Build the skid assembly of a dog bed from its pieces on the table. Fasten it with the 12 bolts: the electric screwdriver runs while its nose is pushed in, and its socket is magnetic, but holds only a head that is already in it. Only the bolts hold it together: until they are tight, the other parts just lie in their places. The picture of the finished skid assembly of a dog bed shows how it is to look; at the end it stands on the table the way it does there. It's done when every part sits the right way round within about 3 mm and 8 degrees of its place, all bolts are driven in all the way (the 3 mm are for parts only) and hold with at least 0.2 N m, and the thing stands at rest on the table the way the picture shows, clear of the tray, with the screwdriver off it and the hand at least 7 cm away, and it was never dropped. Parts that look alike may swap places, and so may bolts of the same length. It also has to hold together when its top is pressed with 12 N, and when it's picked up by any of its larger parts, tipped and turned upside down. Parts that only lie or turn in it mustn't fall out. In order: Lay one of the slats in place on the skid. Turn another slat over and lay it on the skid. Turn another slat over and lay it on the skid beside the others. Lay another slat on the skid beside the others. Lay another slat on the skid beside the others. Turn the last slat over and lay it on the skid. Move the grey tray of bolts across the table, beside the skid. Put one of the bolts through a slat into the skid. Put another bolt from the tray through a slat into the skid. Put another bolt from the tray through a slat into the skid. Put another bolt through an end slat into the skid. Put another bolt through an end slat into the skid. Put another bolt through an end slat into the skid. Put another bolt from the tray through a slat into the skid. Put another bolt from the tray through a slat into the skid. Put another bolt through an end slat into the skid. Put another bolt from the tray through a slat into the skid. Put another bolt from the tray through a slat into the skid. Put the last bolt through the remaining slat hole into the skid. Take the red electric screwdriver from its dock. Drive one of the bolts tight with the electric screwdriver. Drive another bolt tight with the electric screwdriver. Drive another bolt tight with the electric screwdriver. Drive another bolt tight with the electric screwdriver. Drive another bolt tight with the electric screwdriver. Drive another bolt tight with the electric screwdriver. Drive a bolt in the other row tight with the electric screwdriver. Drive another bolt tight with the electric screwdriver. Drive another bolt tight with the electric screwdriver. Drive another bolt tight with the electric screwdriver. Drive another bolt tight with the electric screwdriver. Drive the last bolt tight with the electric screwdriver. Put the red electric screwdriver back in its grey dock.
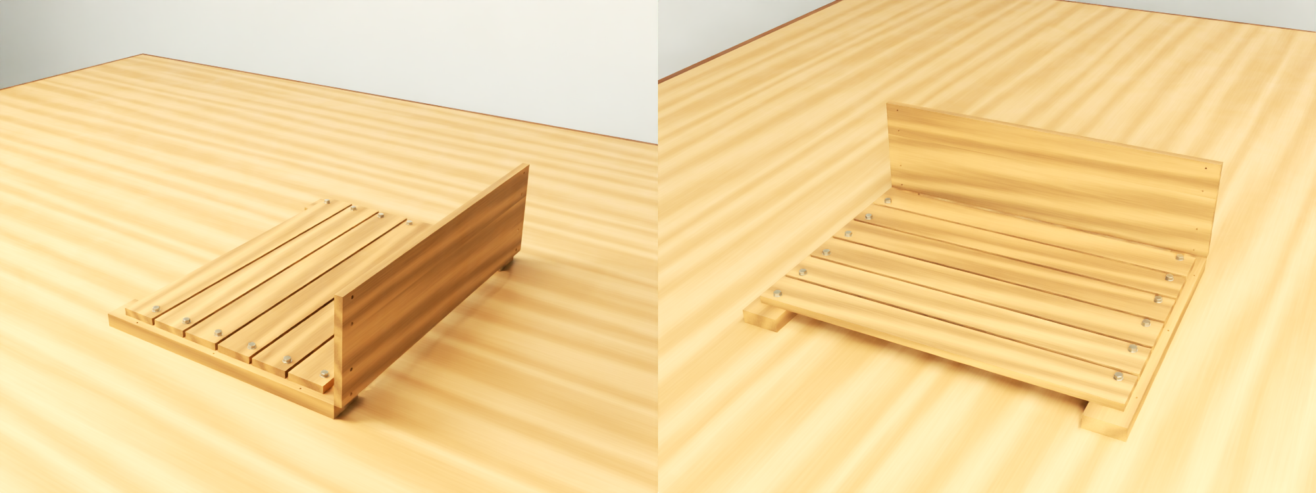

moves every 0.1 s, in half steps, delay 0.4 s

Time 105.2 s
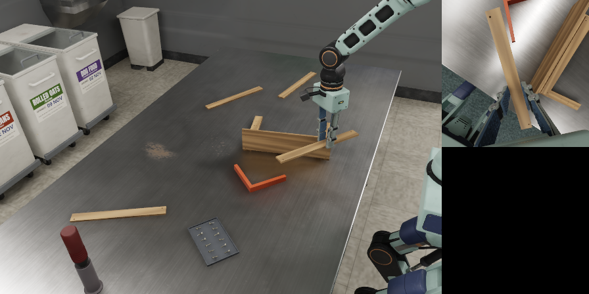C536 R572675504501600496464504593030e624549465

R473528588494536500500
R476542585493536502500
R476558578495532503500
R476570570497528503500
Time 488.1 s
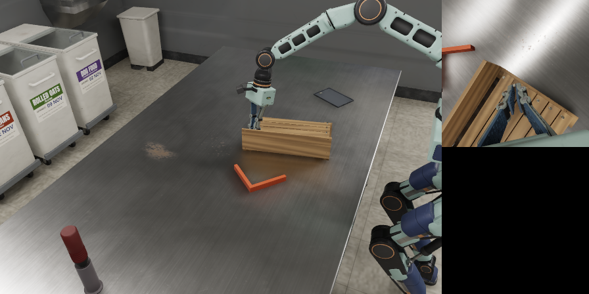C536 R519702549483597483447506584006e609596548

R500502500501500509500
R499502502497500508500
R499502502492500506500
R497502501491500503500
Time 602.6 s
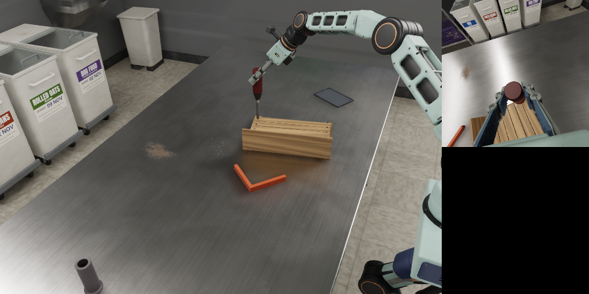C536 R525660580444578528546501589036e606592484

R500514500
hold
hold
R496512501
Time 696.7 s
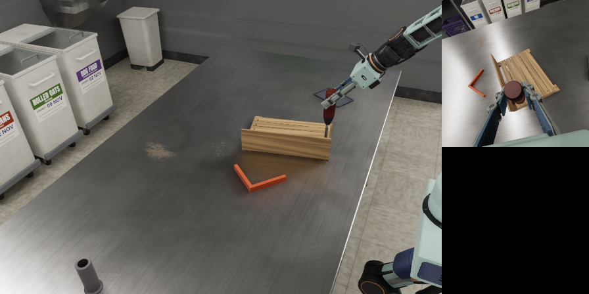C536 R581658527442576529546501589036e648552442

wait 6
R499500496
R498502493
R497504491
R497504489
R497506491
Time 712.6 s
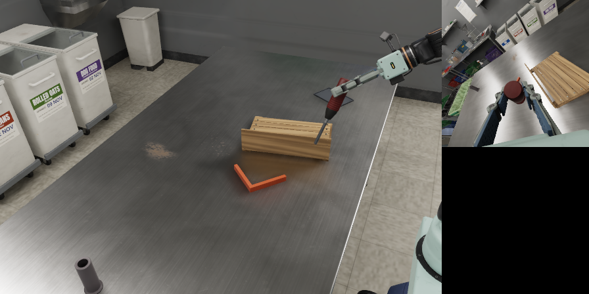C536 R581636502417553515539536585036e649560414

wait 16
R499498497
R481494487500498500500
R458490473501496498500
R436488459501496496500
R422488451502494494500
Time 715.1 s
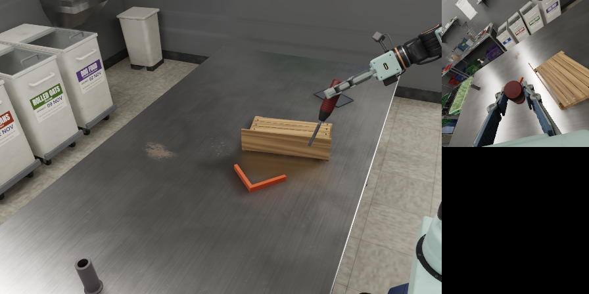C536 R573634497417554514537535586036e645556411

R411494445504492495500
R411494445504492495500
R412496443502492494500
R410498440501492496500e470492490
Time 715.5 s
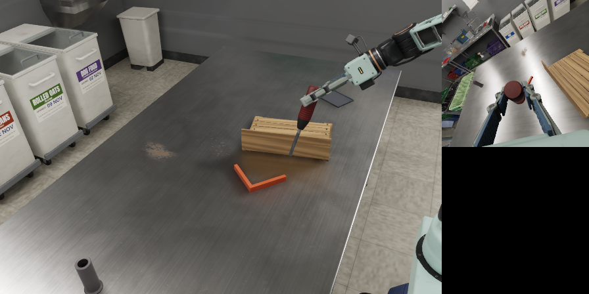C536 R553633486420559510535532588036e634550406

R410498442503492497500
R409496444504492495500
R409496444504492495500
R410496442504492495500
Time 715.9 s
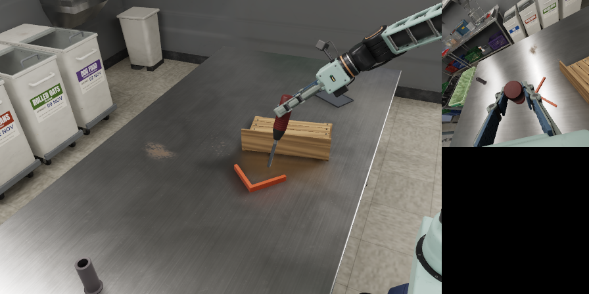C536 R531632472422563506530528591036e623546401

R410496442504492495500
R408496446503492497500
R410498447503492497500
R412498443505492497500
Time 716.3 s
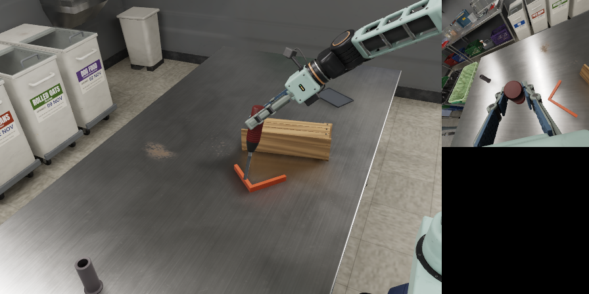C536 R514632461424565504526525593036e618546400

R410496442506492496500
R409496444506492496500
R408496446505492497500
R410498447505492497500
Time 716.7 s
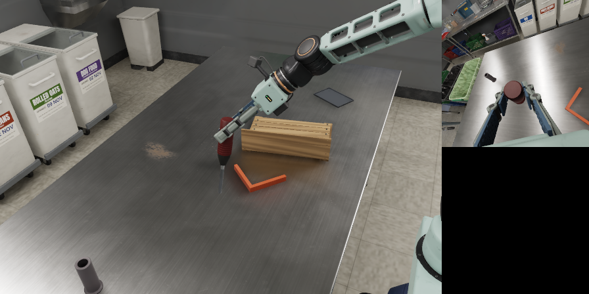C536 R494632449427568501521521595036e610547403

R410498449505492497500
R408500448505492497500
R410500449505492497500
R410500447507492498500
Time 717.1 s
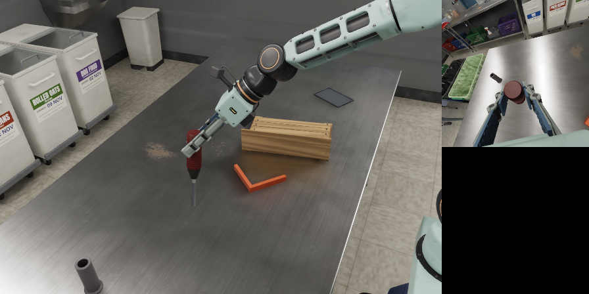C536 R471632435429571499515516597036e595549406

R410500447507492498500
R410500447507492498500
R408502446507492498500
R406502445507492498500
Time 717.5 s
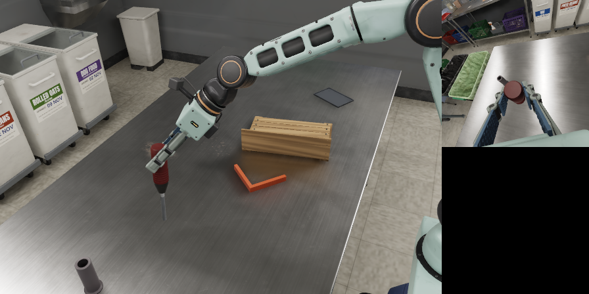C536 R451633423432573497509512599036e578554405

R408500448507494498500
R410500449506494500500
R417504451506492500500
R427506459506492500500
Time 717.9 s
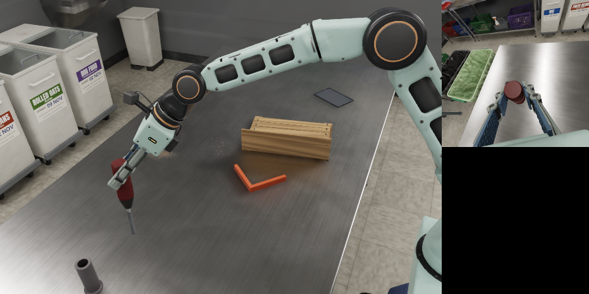C536 R432633411434575497503507600036e560563401

R444510471
R460512476501498503500
R479506489501498503500
R494500498
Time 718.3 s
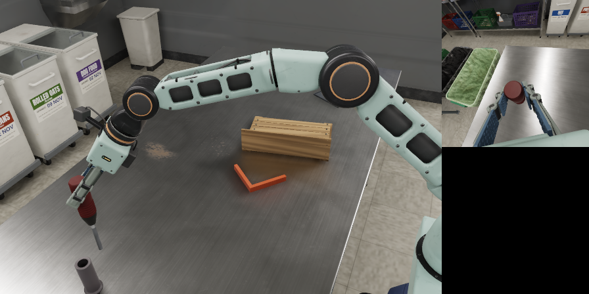C536 R415634401436577497498503600036e547574396

hold
hold
hold
hold
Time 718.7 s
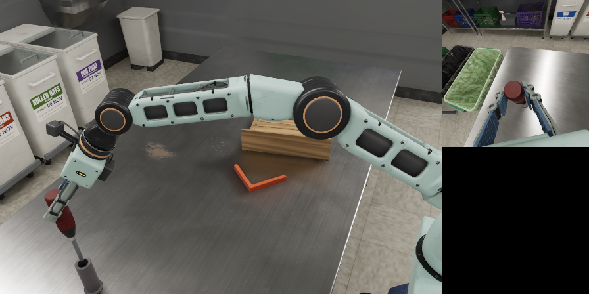C536 R405637396436577497496501600036e538584392

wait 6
R500508500
R500526500
R499546502
R499554502
R502560501
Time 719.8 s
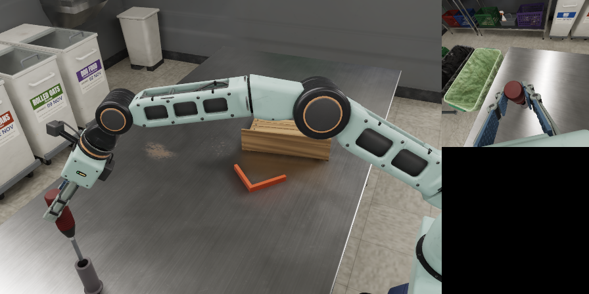C536 R405637396436577497496501600036e538584393

R503562499
R502560501
R502554501
R502546501
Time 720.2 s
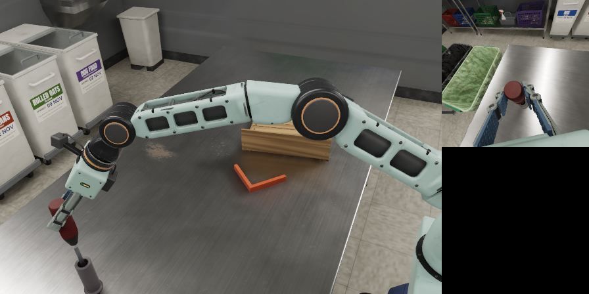C536 R405646396436577497496501600036e538585393

R504538501
R504524501
R502508501
hold
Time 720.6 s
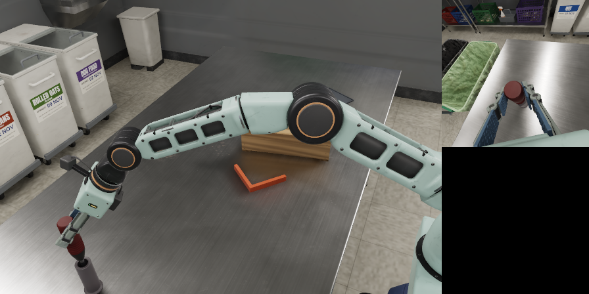C536 R405661396436577497496501600036e536589395

hold
hold
hold
hold
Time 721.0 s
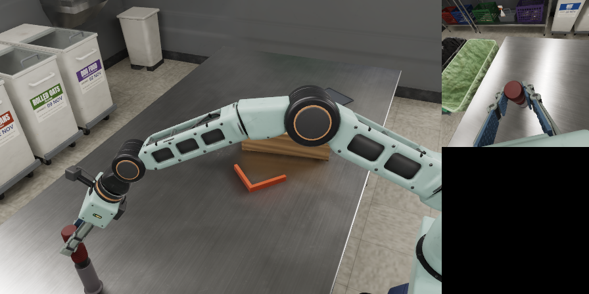C536 R405665396435576496496501600036e535589395

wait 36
R503502503503500499528
hold
hold
hold
R501498498
R511484499
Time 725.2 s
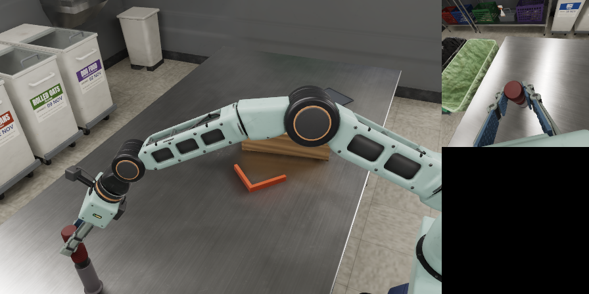C536 R405665396435576497496501600039e535589395

R523464501
R535444501
R542436499
R542434499
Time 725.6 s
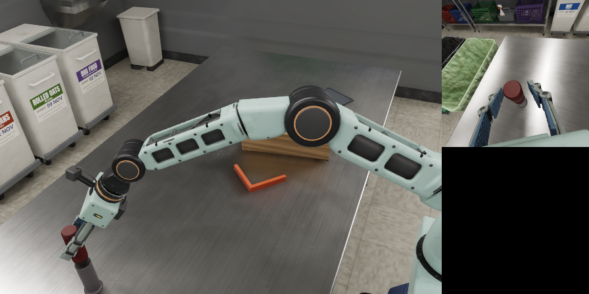C536 R406665396436577497496500600064e536588395

R542438501
R537448502
R528460499
R515476499
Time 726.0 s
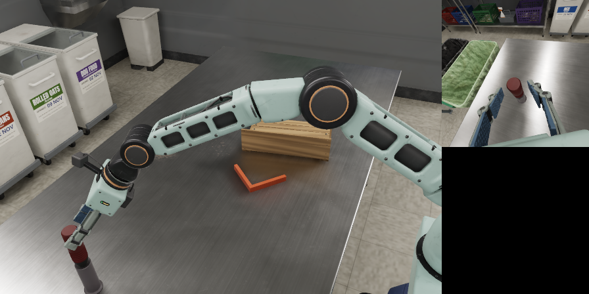C536 R412655396435576497496500600064e542579395

hold
hold
hold
R500500500
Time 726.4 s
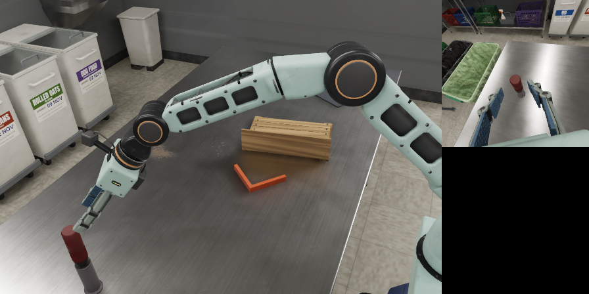C536 R420643396435576497496500600064e551569395

hold
hold
hold
hold
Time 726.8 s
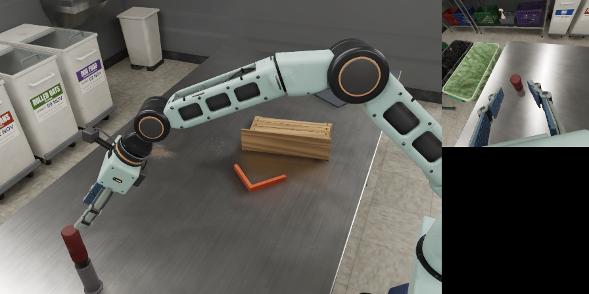C536 R421642396436577497496500600064e551569395

hold
hold
hold
hold
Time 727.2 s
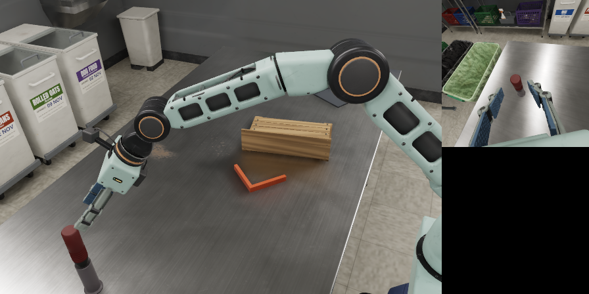C536 R421642396436577497496500600064e551569395

hold
hold
hold
hold
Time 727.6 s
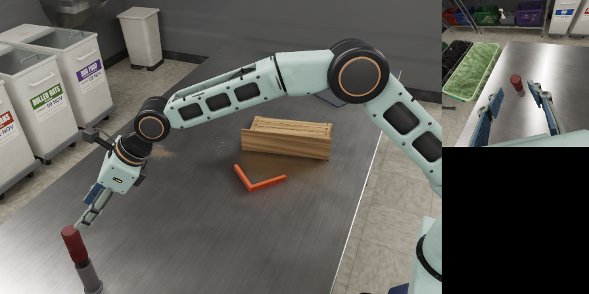C536 R421642396436577497496500600064e551569395

done
